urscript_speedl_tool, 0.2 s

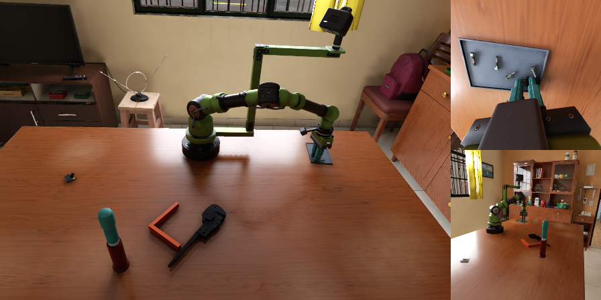R 440 779 994, -1 100 0, 25 0 -97, 15. Camera 797, 3 61 79, 100 -5 0

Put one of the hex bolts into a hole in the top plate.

speedl(in_tool([0.000, 0.000, 0.008, 0.00, 0.00, 0.00]), a=5)
rq_move(214)
